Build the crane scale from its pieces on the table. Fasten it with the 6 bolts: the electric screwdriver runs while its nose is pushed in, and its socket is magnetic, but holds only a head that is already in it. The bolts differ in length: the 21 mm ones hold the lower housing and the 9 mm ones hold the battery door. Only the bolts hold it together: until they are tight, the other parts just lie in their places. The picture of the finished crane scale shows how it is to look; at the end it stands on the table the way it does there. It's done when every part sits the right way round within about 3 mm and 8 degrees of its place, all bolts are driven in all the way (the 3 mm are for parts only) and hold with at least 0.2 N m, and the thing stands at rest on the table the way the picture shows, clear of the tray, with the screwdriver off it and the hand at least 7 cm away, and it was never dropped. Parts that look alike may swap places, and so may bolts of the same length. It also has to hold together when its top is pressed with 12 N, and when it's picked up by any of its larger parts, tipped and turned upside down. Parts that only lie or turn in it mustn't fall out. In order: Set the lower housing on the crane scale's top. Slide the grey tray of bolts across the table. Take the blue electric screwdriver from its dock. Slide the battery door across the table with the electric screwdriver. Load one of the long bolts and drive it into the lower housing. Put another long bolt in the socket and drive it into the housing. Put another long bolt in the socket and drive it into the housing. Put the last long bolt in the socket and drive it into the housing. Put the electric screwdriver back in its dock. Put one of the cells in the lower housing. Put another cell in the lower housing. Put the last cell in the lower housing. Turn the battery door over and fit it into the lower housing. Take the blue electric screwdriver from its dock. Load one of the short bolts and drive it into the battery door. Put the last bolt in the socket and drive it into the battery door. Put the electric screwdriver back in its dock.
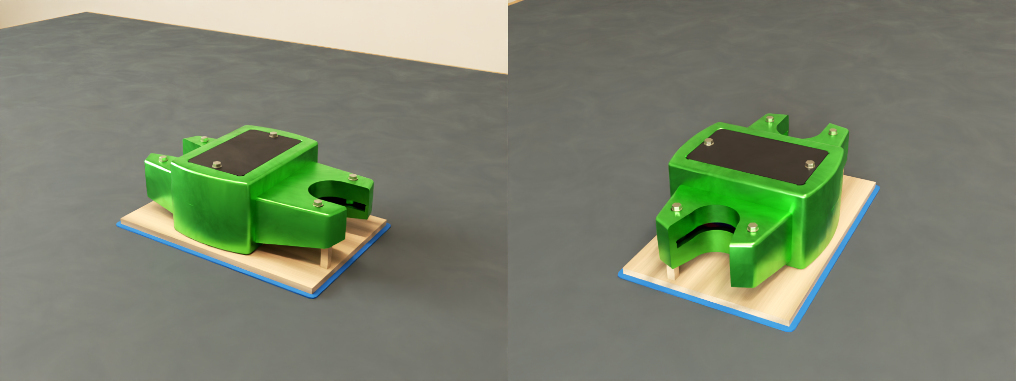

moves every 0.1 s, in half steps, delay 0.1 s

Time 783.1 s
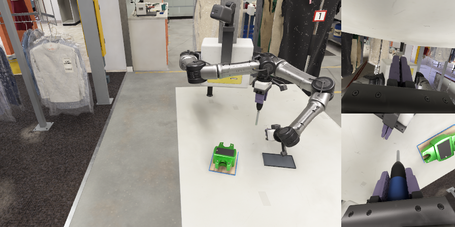C531 R609651531499600499437499423031e530618551 L623698530484546588402501481002e686641538

R574502521500498500500
R548516497
R522524480
R504518480500500500500
R500506490
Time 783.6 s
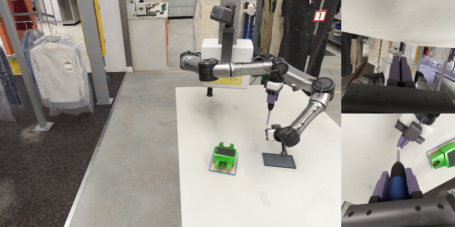C531 R623654532499600499437499422031e545617554 L623697530484546588402501482002e687642538

hold
hold
hold
hold
hold
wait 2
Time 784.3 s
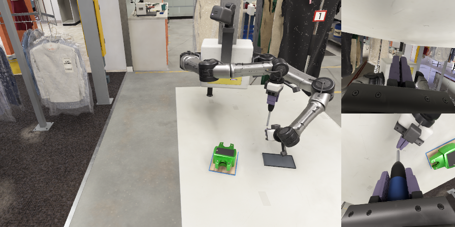C531 R623655531499600499437499422031e546618554 L623697530484546588402501482002e686642538

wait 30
R500502496
R500506494
R500508494
R500506496 L500498500
R500506496
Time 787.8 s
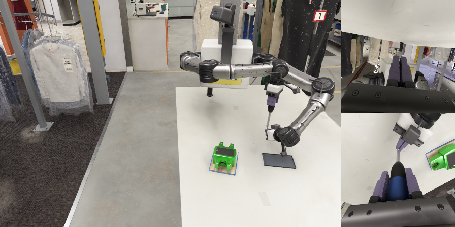C531 R623656530499600499437499422031e546618554 L623697530484546588402501482002e686642538

R502506498
R502506500
R500498500
hold
hold
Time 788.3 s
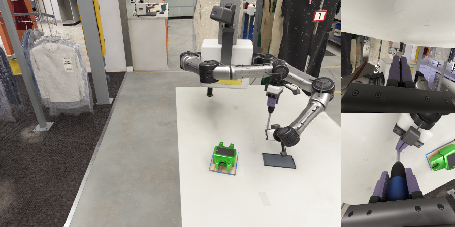C531 R623657530499600499437499422031e546619554 L623697530484546588402501482002e687642538

hold
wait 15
R502500500
R502500502500506500500
R500502502500522500500
R500500500500534500500
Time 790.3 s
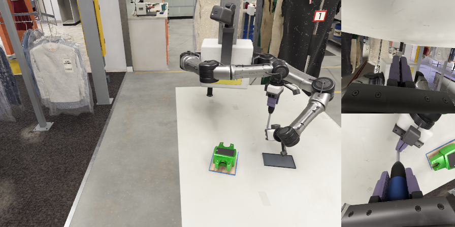C531 R623657530499600499435499424031e546619554 L623697530484546588402501482002e687642538

R500500500500538500500
R500500498500538500500
R500500500500538500500
R500500500500538500500
R500500500500538500500
